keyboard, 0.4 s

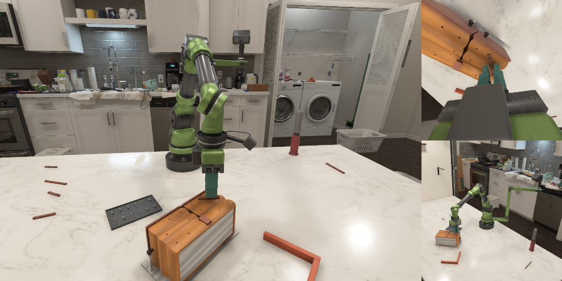R 2 288 445, -1 100 0, -7 0 100, 13. Camera 417, 0 33 94, 100 0 0

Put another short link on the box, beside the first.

> a63 r25 w13 q2 j5 z15
